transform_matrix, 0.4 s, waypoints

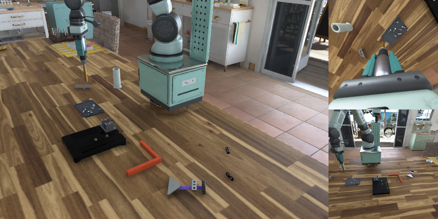R 308 -271 260, 0 0 -100, 62 78 0, 34. Camera 705 935 613, -51 -71 -47, -81 58 1
matrix: -0.784 0.621 0.000 0.308 0.621 0.784 -0.005 -0.271 -0.003 -0.004 -1.000 0.260; gripper: 0.034

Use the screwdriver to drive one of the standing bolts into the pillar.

matrix: -0.955 0.297 0.003 0.396 0.297 0.955 0.006 -0.152 -0.001 0.007 -1.000 0.239; gripper: 0.000
